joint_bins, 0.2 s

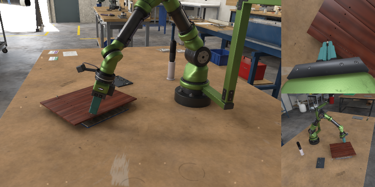R joints -6 31 18 107 -48 37 -128, 457 128 60, 33 -7 -94, -19 -98 0, 6. Camera 472 911 459, -22 -89 -40, -97 23 2

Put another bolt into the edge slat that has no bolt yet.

129 131 128 124 128 128 126 0
